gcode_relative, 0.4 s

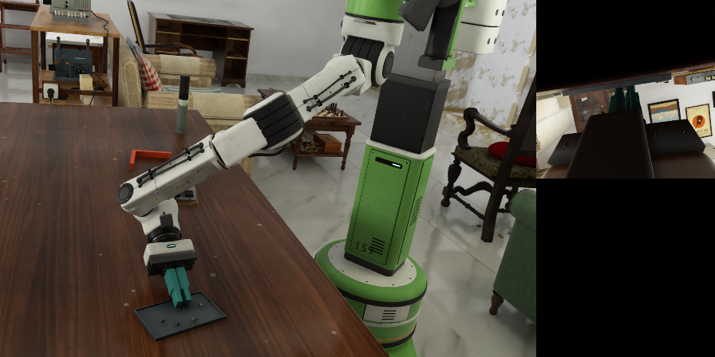R 870 -50 21, 42 78 -46, -88 47 0, 6. Base. Camera 1533 517 629, -79 -49 -36, -56 81 13

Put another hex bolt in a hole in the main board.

G91 G1 X-0.7 Y-1.3 Z8.2 A-0.7 B0.5 C0.2 S0.1
